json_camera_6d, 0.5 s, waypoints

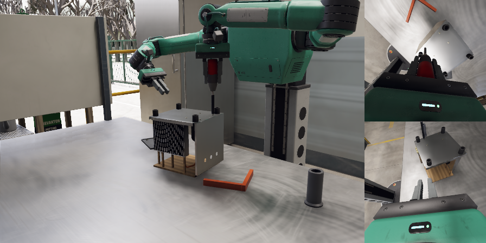R -74 -125 1343, 56 69 -45, -75 18 -64, 14. L 103 -141 1109, 3 97 23, -100 1 8, 34. Camera 438, -3 -97 -24
{"right": {"position": [-0.074, -0.125, 1.343], "rotation": [0.365, -0.697, -0.617, -0.745, 0.178, -0.643], "gripper": 0.014}, "left": {"position": [0.103, -0.141, 1.109], "rotation": [-0.078, 0.235, -0.969, -0.997, 0.010, 0.083], "gripper": 0.034}}

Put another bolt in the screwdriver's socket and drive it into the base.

{"right": {"position": [-0.073, -0.125, 1.343], "rotation": [0.364, -0.695, -0.620, -0.751, 0.175, -0.637], "gripper": 0.014}, "left": {"position": [0.102, -0.140, 1.107], "rotation": [-0.079, 0.242, -0.967, -0.996, 0.009, 0.084], "gripper": 0.024}}
